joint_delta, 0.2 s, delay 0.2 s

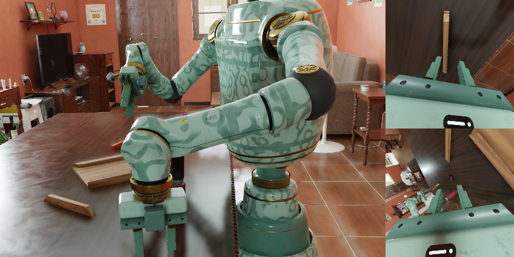R joints 41 32 -31 126 92 -99 -66, 450 -74 240, 29 64 -71, -30 -64 -70, 35. L joints 61 66 -65 76 106 -93 -61, 477 506 87, 0 0 -100, -99 11 0, 41. Torso joints 323. Base. Camera 571 1116 483, -26 -93 -26, -96 27 -3

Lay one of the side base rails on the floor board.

R500500500499500500500500 L481536511454518519501500 B500500500
